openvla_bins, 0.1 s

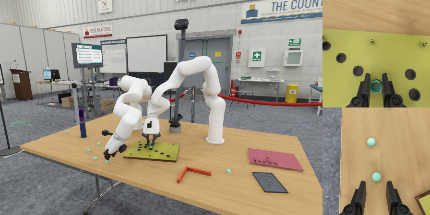R -277 256 1057, -47 73 49, 53 -20 82, 34. L -66 217 1210, -5 93 -36, -99 -1 10, 19. Camera 547, -1 -97 -23

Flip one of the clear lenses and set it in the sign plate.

128 128 128 128 128 128 97 128 129 128 128 128 128 29
